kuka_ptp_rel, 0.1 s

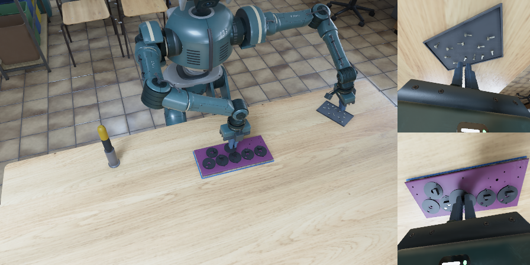R joints 96 9 -111 94 -84 70 81, 415 15 68, 0 0 -100, -2 100 0, 7. L joints 43 93 -67 95 72 -65 90, 340 611 35, 4 29 -96, -99 16 0, 7. Torso joints 337. Base. Camera 1074 -352 1031, -61 20 -77, 31 95 1

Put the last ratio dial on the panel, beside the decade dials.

R: PTP_REL {A1 0.33, A2 -3.95, A3 -0.02, A4 -3.12, A5 1.62, A6 0.08, A7 1.25}
R: GRIP(0.0)
L: PTP_REL {A1 0.11, A2 0.12, A3 0.13, A4 0.12, A5 0.09, A6 -0.22, A7 -0.07}
L: GRIP(8.5)
SET_torso({t1 -1.6})
